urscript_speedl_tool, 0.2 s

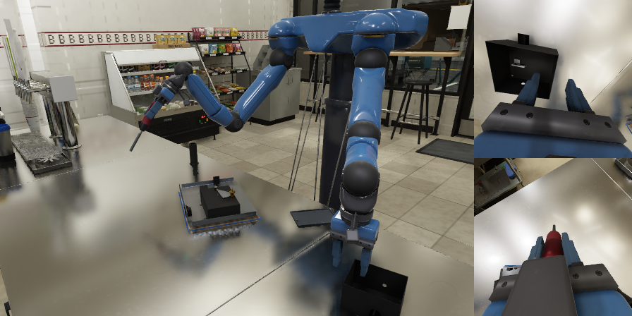R -358 272 1258, -63 71 -32, -39 7 92, 36. L 255 506 623, 0 100 0, -83 0 56, 53. Base. Camera 597, -1 35 94, 100 3 0

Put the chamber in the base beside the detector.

speedl(in_tool([0.000, 0.000, 0.000, 0.00, 0.00, 0.00]), a=5) # right
rq_move(254) # right
speedl(in_tool([-0.002, 0.001, 0.053, 0.00, 0.00, 0.00]), a=5) # left
rq_move(199) # left
set_base([0.000, 0.000, 0.00])
